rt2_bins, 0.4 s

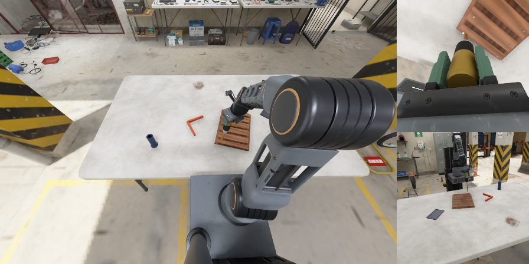R 431 -4 239, 20 17 -96, 46 -88 -6, 37. Base. Camera 10 165 773, 55 -2 -83, -3 -100 0

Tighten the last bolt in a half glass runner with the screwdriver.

0 120 135 120 119 123 129 180 128 128 128
